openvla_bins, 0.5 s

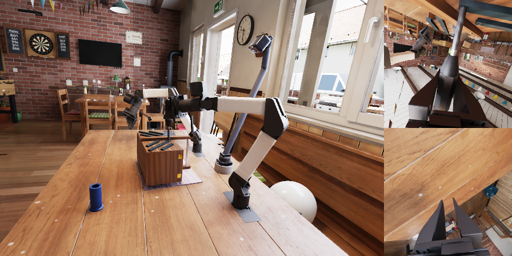R -415 0 1362, -44 88 -17, 12 -13 -98, 22. L -113 -51 946, -85 2 53, -52 18 -83, 34. Camera 483, 7 -97 -24

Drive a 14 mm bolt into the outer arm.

144 126 215 161 137 121 76 129 126 127 129 128 129 77
